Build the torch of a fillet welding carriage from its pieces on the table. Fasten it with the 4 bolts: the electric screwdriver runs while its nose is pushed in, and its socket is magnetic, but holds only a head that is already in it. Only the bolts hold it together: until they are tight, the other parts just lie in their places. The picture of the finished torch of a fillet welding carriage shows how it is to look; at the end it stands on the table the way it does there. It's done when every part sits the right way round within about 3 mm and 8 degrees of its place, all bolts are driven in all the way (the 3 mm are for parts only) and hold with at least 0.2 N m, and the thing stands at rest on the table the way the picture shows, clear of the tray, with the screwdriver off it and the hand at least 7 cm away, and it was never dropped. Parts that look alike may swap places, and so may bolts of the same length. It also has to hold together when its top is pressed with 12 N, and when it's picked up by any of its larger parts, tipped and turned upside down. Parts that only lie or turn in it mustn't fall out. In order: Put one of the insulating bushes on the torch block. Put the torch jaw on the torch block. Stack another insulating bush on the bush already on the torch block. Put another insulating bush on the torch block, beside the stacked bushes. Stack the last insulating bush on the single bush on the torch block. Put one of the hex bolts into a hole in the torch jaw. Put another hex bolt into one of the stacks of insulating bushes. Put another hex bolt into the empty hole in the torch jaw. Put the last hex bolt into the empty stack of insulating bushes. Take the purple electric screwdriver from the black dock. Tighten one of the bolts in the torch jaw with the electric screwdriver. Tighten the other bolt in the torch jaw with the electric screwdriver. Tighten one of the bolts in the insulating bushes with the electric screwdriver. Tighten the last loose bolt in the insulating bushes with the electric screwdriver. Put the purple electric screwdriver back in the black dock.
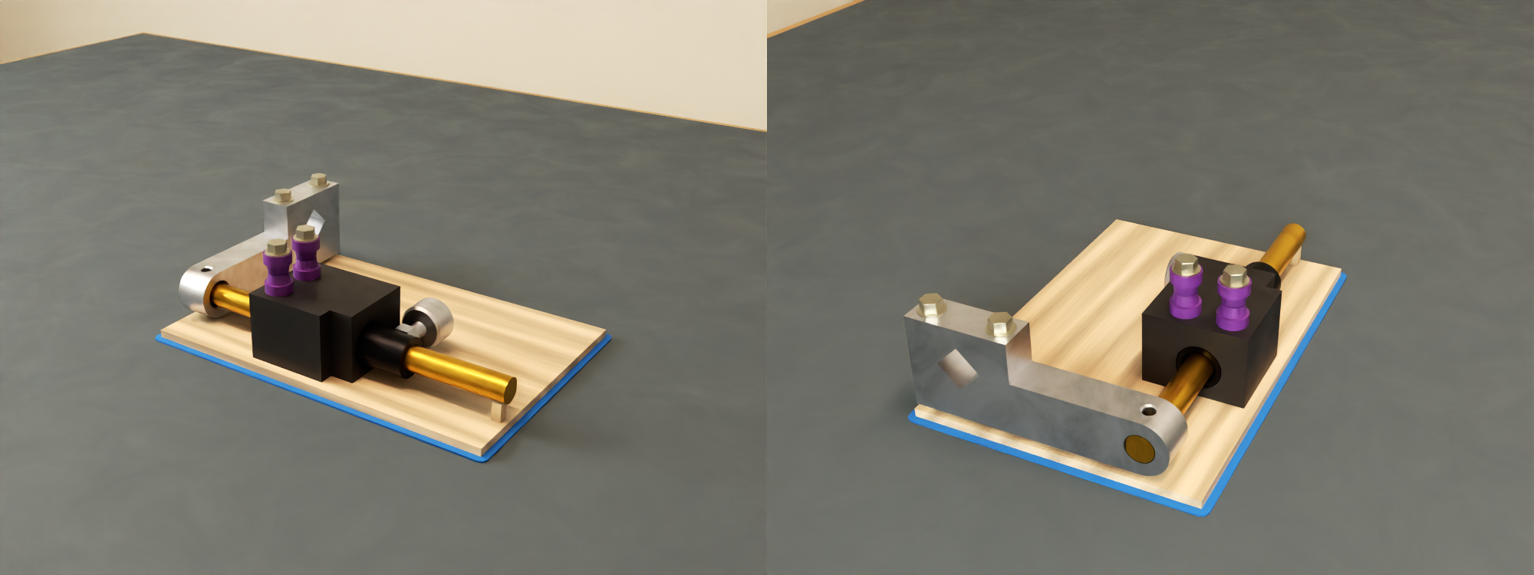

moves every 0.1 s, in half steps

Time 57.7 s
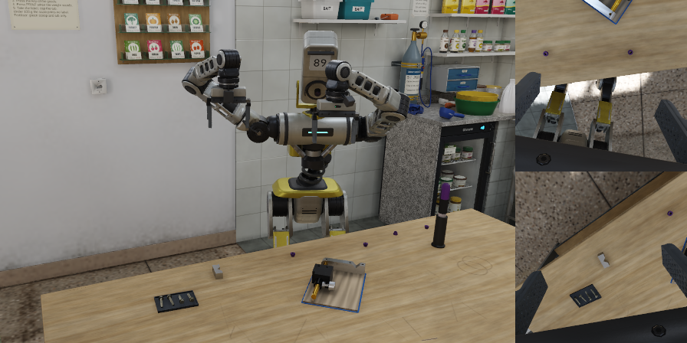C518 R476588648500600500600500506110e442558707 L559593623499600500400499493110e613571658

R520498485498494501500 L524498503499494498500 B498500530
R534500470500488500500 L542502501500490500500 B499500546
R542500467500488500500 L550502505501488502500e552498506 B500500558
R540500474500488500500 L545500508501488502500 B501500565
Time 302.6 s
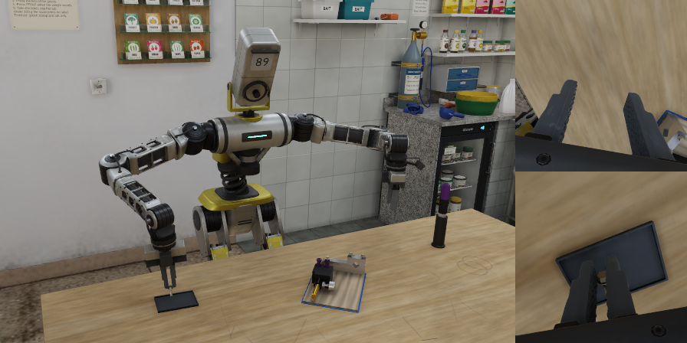C518 R438686563508600504598491520011e389616614 L614653642500600502492502400046e615612712

R599480526525528475500
R604482527527530474500
R604480527530530475500
R604478529530528477500
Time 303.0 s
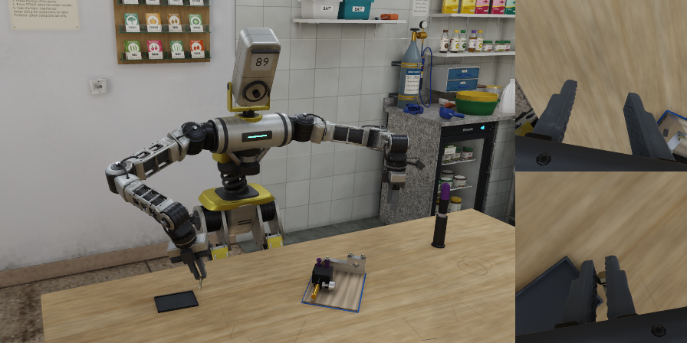C518 R463681569531593521595470492011e396621609 L614653642500600502492502400046e615612712

R605478531531528479500
R603478531534526481500e538520481
R600478530536524480500
R601478526536524480500
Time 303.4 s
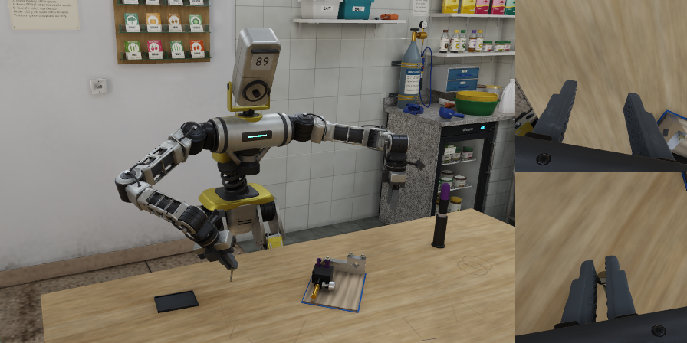C518 R485676576550580535586462465011e405626605 L614653642500600502492502400046e615611712

R601478526538524481500
R603474525539522483500
R604474527539520485500
R602476530542518486500
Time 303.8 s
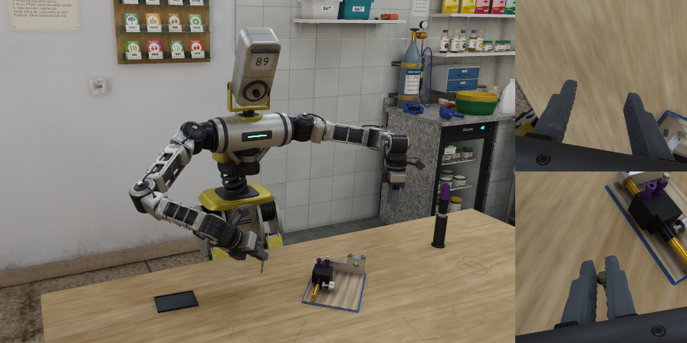C518 R505671581564563545574465443011e417633602 L614653642500600502492502400046e615612712

R602476528542516486500e561526495
R601472526542516486500
R599472524544514488500
R597474525544512488500
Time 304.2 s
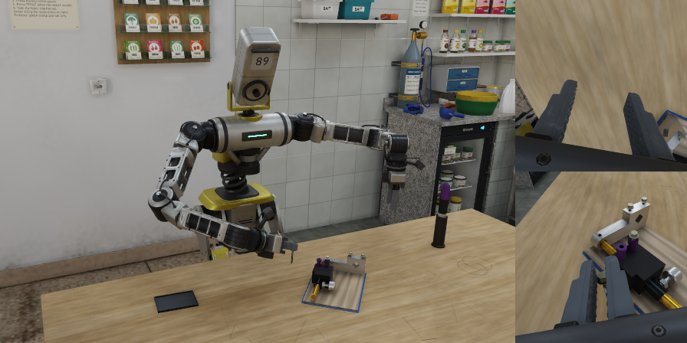C518 R530665588576536554563483424011e432639602 L614653642500600502492502400046e615611712

R590478523541508489500
R574488520533506491500
R553500514523504494500
R530510509513504496500
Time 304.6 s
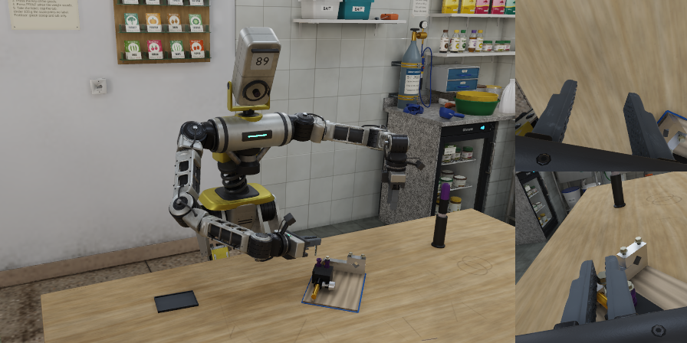C518 R547662592580517557558499419011e446644604 L614653642500600502492502400046e615611712

R515514506508502498500
R505514503
R500510500
hold
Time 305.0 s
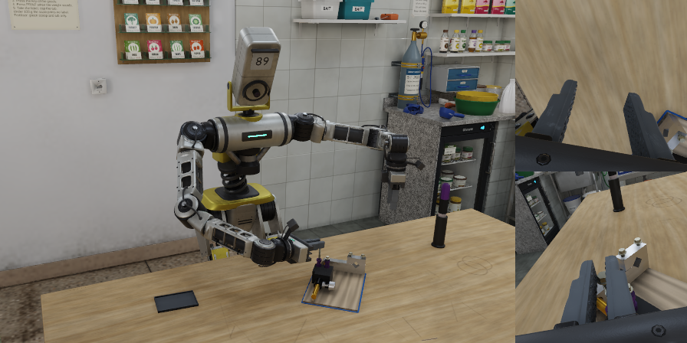C518 R549665593581514557558501418011e448646605 L614653642500600502492502400046e615611712

hold
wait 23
R500502500
R500504500
R500504500
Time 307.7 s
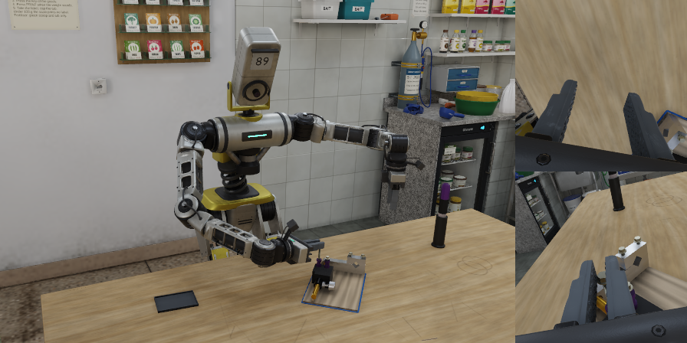C518 R549665593581514557558501418011e448646605 L614653642500600502492502400046e615611712

R500504500
R500504500
hold
hold
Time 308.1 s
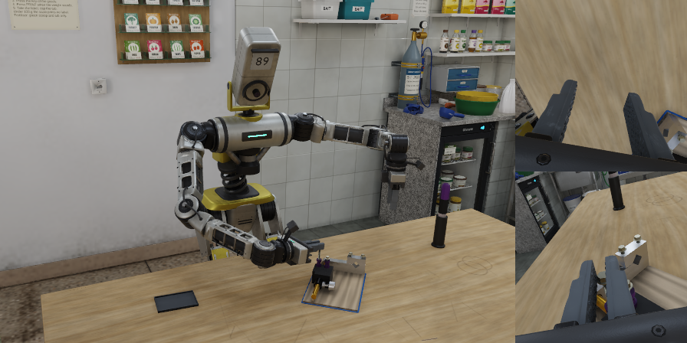C518 R549666593581514557558501418011e449646606 L614653642500600502492502400046e615611712

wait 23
R500502500
hold
R500504500
R500508500
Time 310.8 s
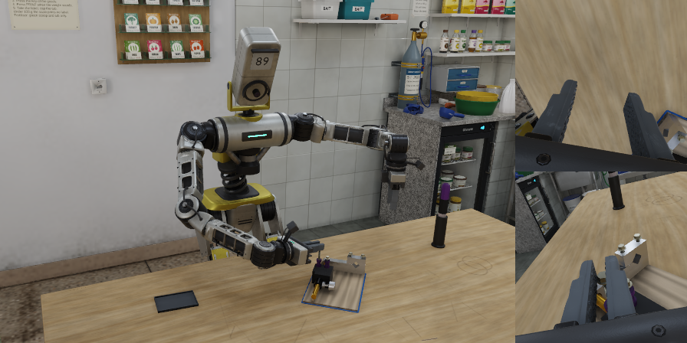C518 R549667593581514557558501418011e449646606 L614653642500600502492502400046e615611712

R500510500
R500510500
R500510500
R500510500
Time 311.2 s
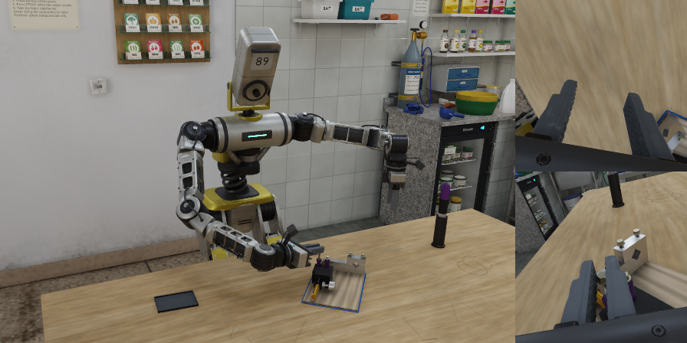C518 R549669593581514557558501418011e450647606 L614653642500600502492502400046e615611712

R500508500
R501508502
R501510502
R500510500
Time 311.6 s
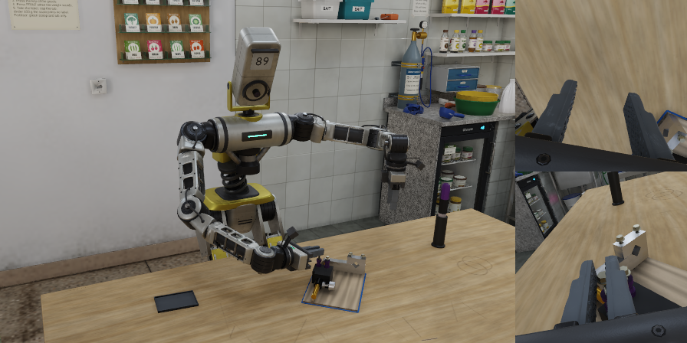C518 R549671593581514557558501418011e451647607 L614653642500600502492502400046e615611712

R500510500
R500510500
R500508500
R499506498
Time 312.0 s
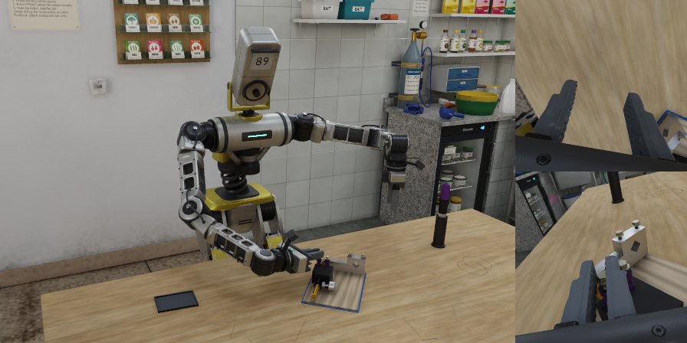C518 R549673593581514557558501418011e451648607 L614653642500600502492502400046e615611712

R500504500
R500502500
hold
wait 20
R500500500500500500515
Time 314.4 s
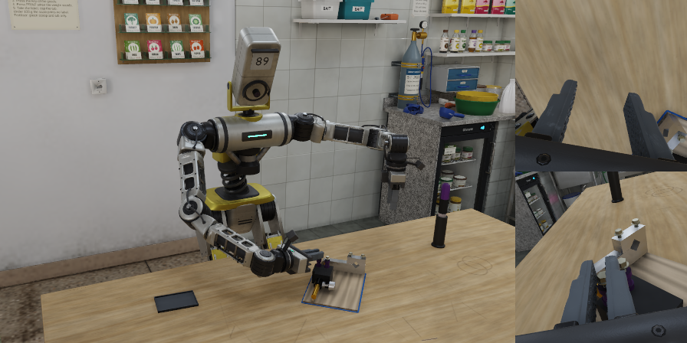C518 R549674593581514557558501418011e452648607 L614653642500600502492502400046e615611712

R500500500500500500508
hold
hold
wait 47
R499496498 L507496502
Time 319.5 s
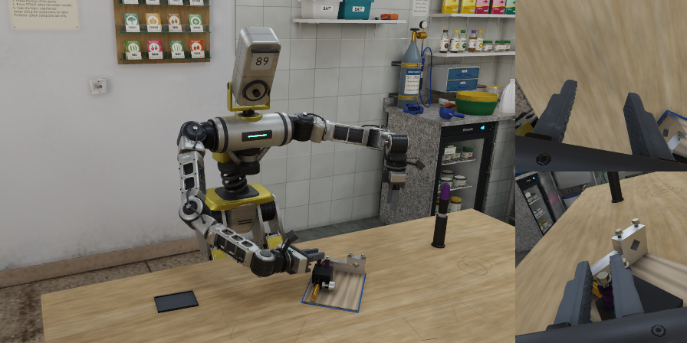C518 R549673593581514557558501418019e452648607 L614653642500600502492502400046e615611712

R497490497 L518490505
R490482495 L537480511
R483476493500500500540e475490489 L554470516
R470474491500500500540 L569462519
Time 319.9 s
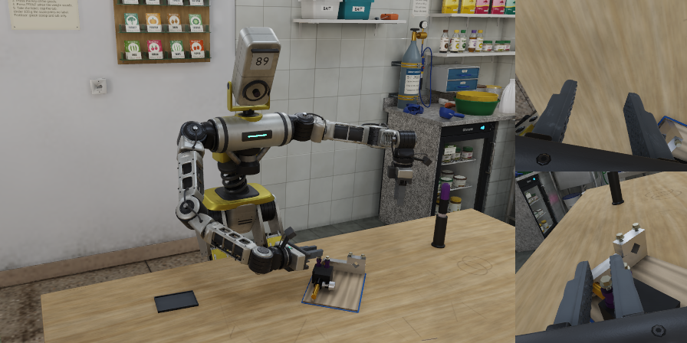C518 R547671592581514557558501418019e449647606 L620650644500600502492502400046e616610713

R453474490500500500537 L583456521
R432482493 L590454523497500499500
R417490496 L592452524
R408496501 L592452524
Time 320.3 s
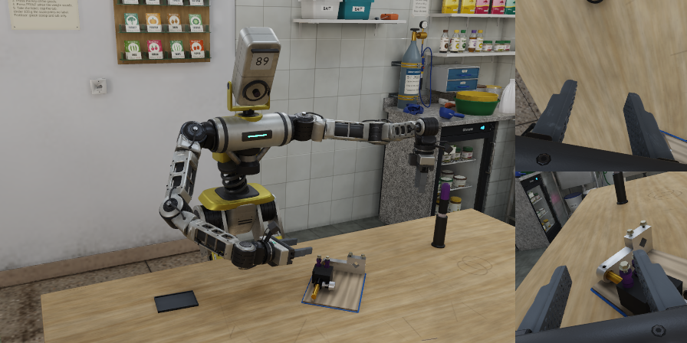C518 R533666590581514557557501418060e435646606 L641639649500600500492500400046e616606713

R406498502 L585454522
R414500501501498497500e432490512 L578464521
R426502499 L571474519
R445502499 L556492515
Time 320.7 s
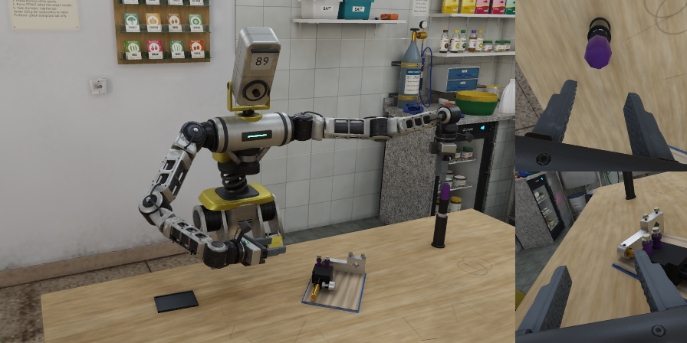C518 R516666590581513557557501418060e419644609 L656631654499600500492500400046e616601707

R461502498 L537506511499500498500
R479500499 L520514504
L509518501
R500500500 L502514499
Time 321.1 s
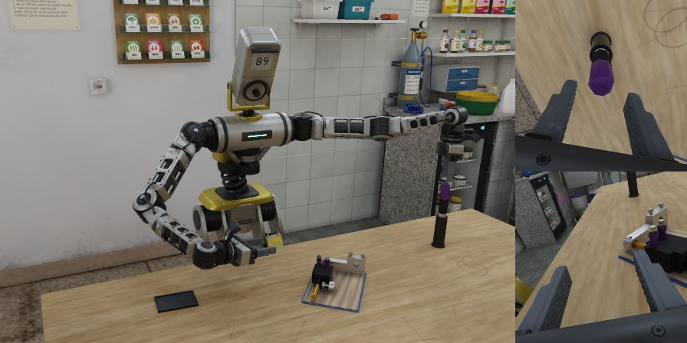C518 R508666590581513557558501418060e416644610 L663633656500600500492500400046e616600705

hold
hold
hold
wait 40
L500502500
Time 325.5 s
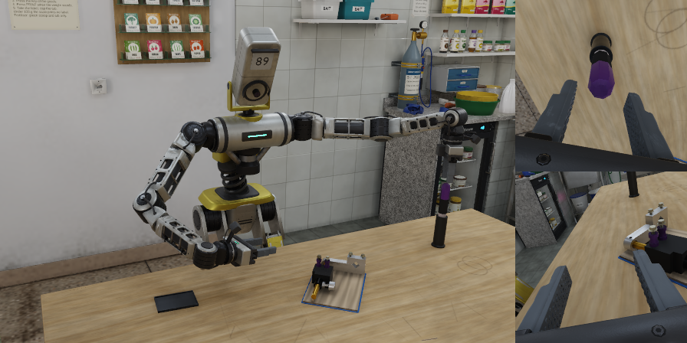C518 R508666590581513558558501418060e416644610 L663634656500600500492500400046e616601705

L500512500
L500526500
L500540500
L497548499
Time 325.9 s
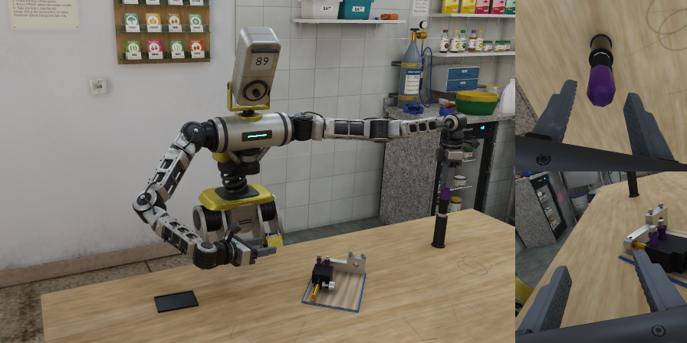C518 R508666590581513558558501418060e416644610 L663639655500600500492500400046e616603706

L497552499
L500552500
L501548502
L501540502
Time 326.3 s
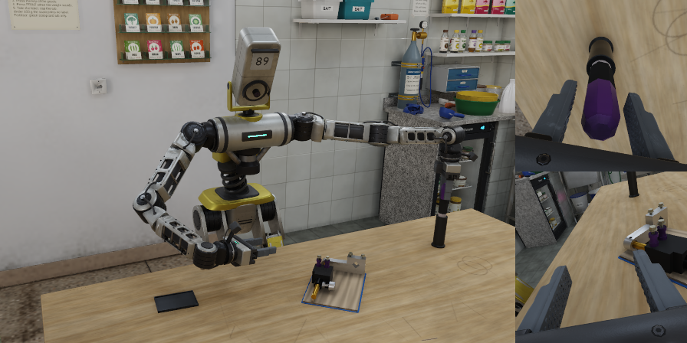C518 R508666590581513558558501418060e416644610 L663650655500600500492500400046e616607708

L501526502
L502514499
L500506500
hold
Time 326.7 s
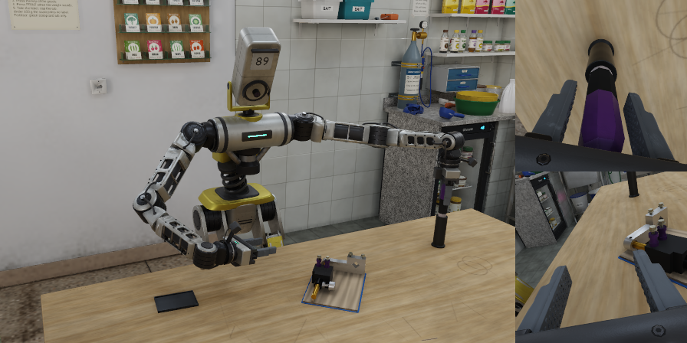C518 R508666590581513558558501418060e416644610 L663654655500600500492500400046e616608709

hold
L500500500500500500460
L500500500500500500460
L500500500500500500460
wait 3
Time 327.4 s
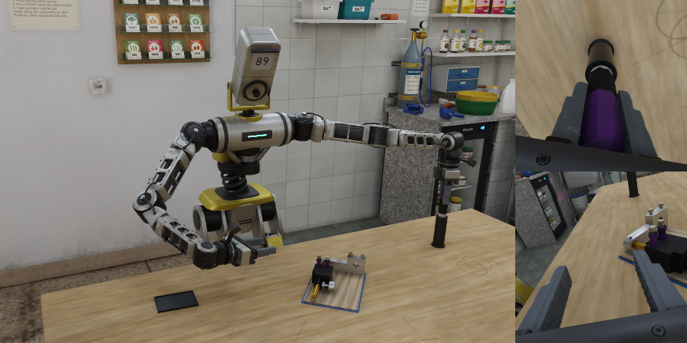C518 R508666590581513558558501418060e416644610 L663654655500600500492500400027e616608709

L500500500500500500473
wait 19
L500494500
L500486500
L500472500
L500460500
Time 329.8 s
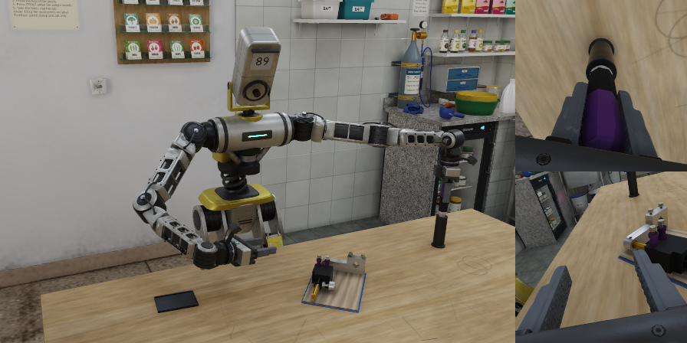C518 R508666590581513558558501418060e416644610 L663651656500600500492500400027e616607709

L502450499
L501446502
L500442500
L499442498
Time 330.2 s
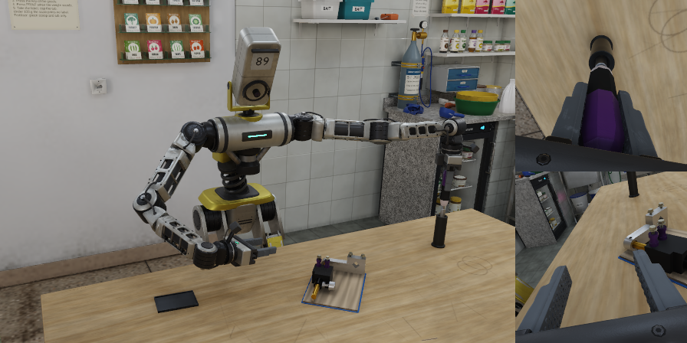C518 R508666590581513558558501418060e416644610 L663640656500600500492500400027e616603707

L499444498
L498446501
L495448497
L489452493
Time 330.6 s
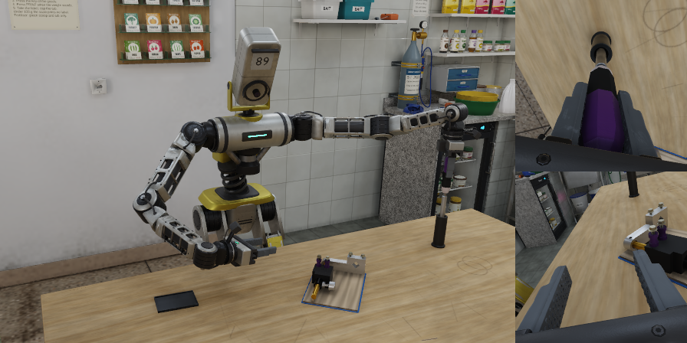C518 R508666590581513558558501418060e416644610 L663628655500600500492500400027e615598704

L473462482
L456474470
L438490457e500494506
L424502449e501488510
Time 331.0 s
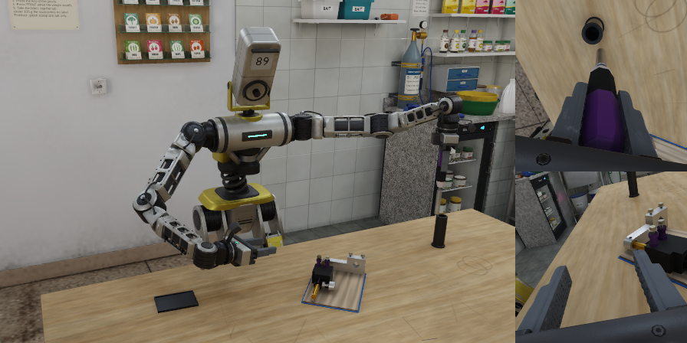C518 R508666590581513558558501418060e416644610 L654623649501600500492500400027e615596703

Re497498499 L417506445e499488503
L414508444e498488492
L415508441
L417506439
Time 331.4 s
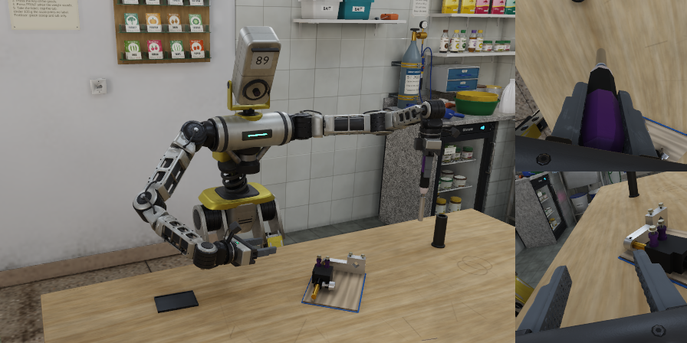C518 R508666590581513558558501418060e416643610 L638624638501600500492500400027e615594701

L417508441e491490465
L415508440
L415504440
L415506440
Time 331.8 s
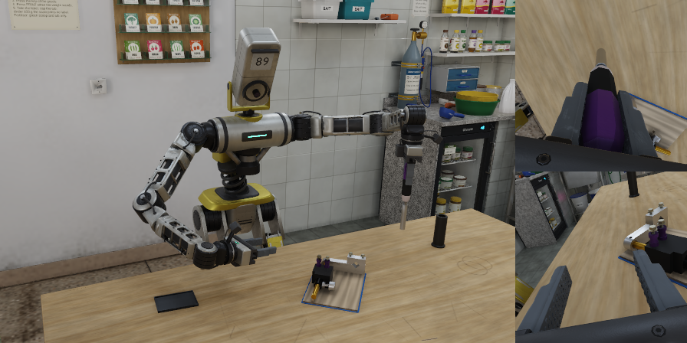C518 R508666590581513558558501418060e416643609 L617626623500600500492500400027e612593692

L415506440e480492446
L412506443
L412506445
L417510445
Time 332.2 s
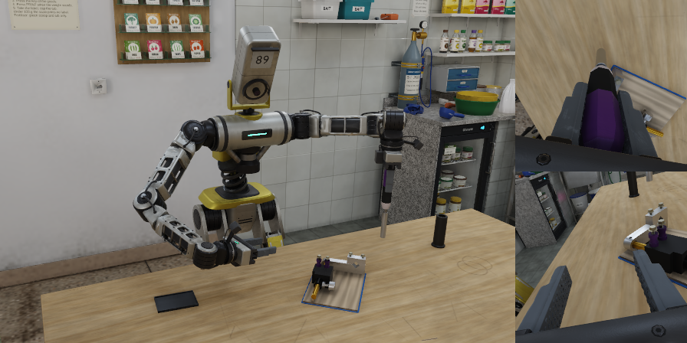C518 R508666590581513558558501419060e416643610 L598628611500600500492500400027e607592680

L426514448
L437518455
L456520468
L472522480
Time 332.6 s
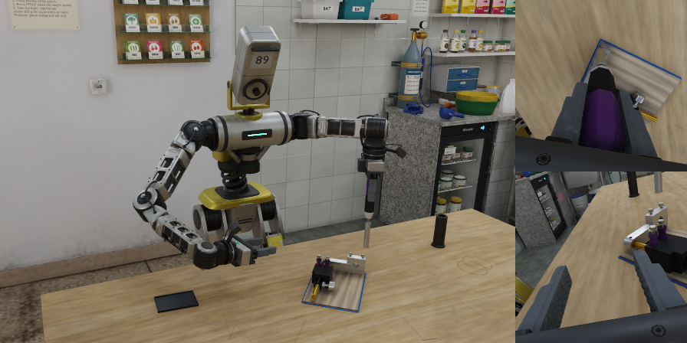C518 R508666590581513558558501418060e416643610 L584632601500600500492500400027e601593669

L489518491
L497512499
L500506500
hold
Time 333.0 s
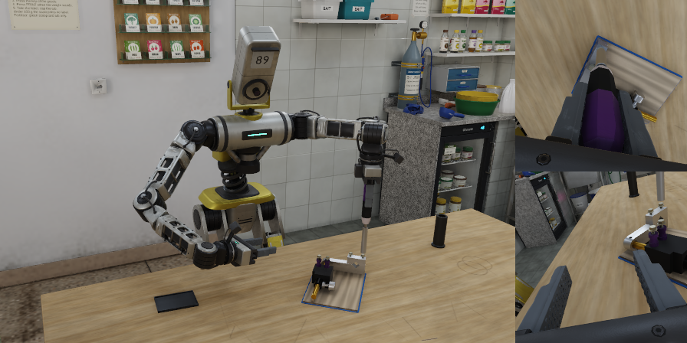C518 R508666590581513558558501418060e416643610 L583636600500600500492500400027e600595669

hold
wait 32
L499500503
L499504503
L501508502
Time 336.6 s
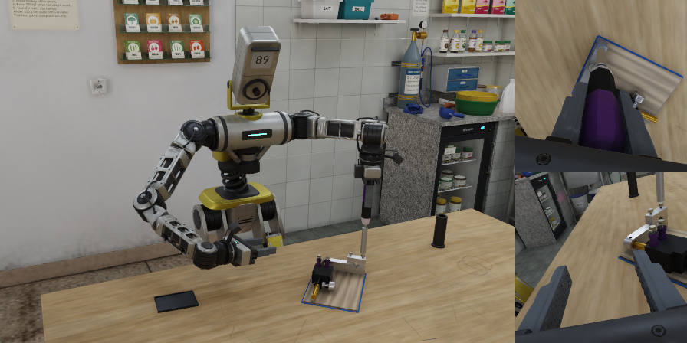C518 R508666590581513558558501418060e416643610 L583636600500600500492500400027e600595669

L501510502
L500508500
L500508500
L500510500
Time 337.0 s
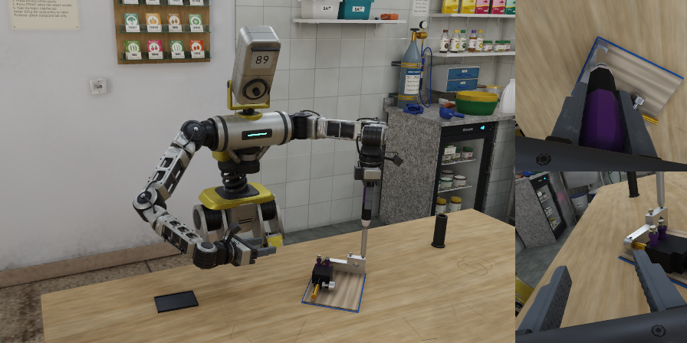C518 R508666590581513558558501418060e416643610 L583637600500600500492500400027e600596669

L500512500
L500514500
L500514500
L500516500
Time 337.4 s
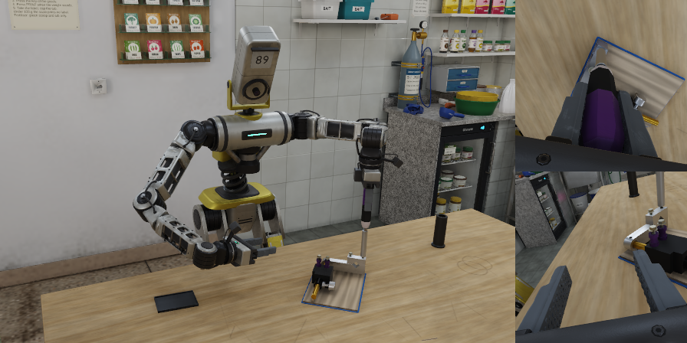C518 R508666590581513558558501418060e416643610 L583639600500600500492500400027e600596669

L500510500
hold
hold
L502510499
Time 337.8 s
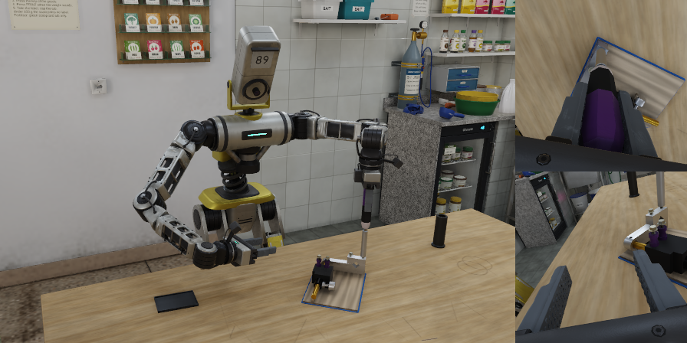C518 R508666590581513558558501418060e416643610 L583639600500600500492500400027e600597669

hold
L500510500
L500510500
hold
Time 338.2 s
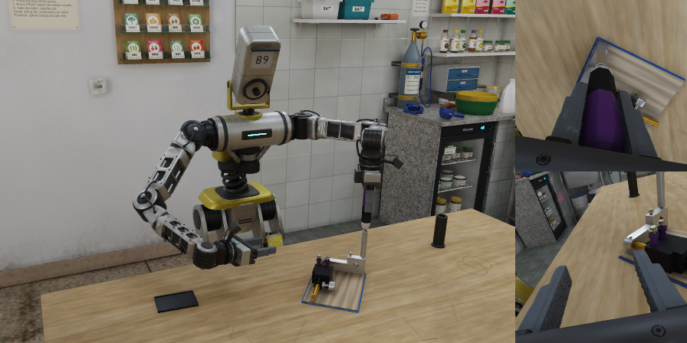C518 R508666590581513558558501418060e416643610 L583640600500600500492500400027e600597669

L502510499
hold
L500510500
L500510500
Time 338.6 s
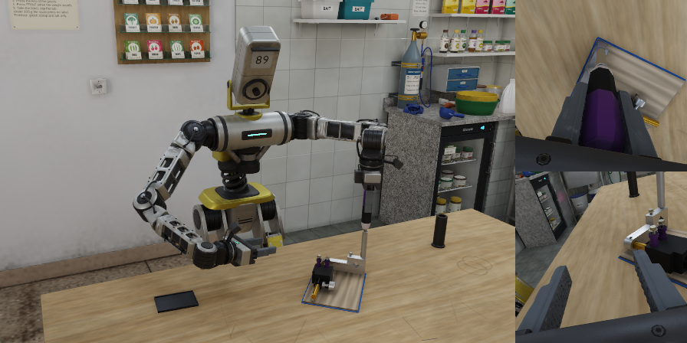C518 R508666590581513558558501418060e416643610 L583640600500600500492500400027e600597669

hold
L502510499
hold
L500510500
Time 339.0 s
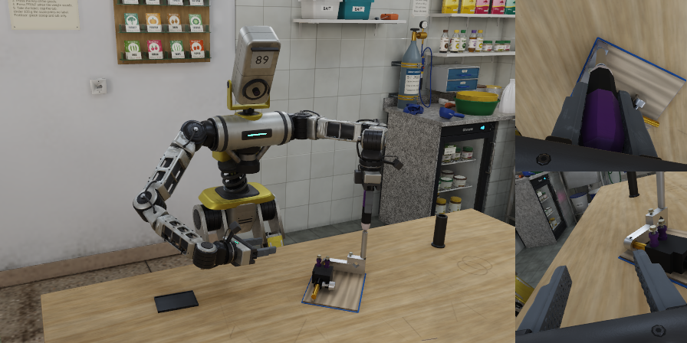C518 R508666590581513558558501418060e416643610 L583640600500600500492500400027e600597669

L500510500
hold
L503512501
hold
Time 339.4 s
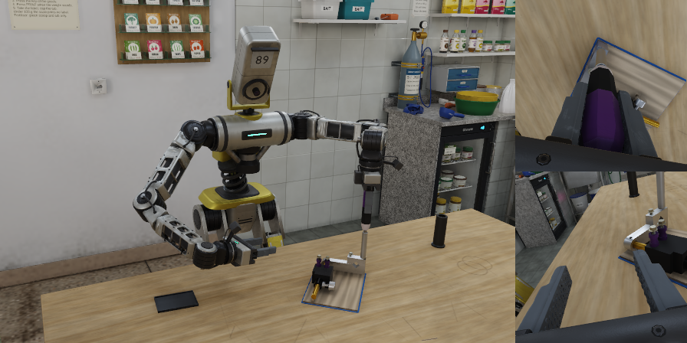C518 R508666590581513558558501418060e416643610 L583641600500600500492500400027e601597669

hold
L500510500
L500512500
hold
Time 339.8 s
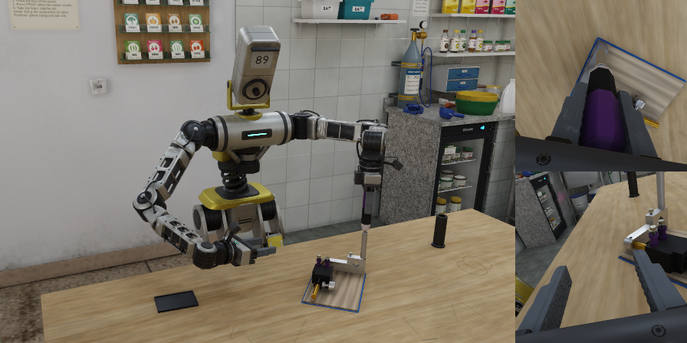C518 R508666590581513558558501418060e416643610 L583641600500600500493500400027e601597669

hold
hold
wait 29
L502508499
L502502499
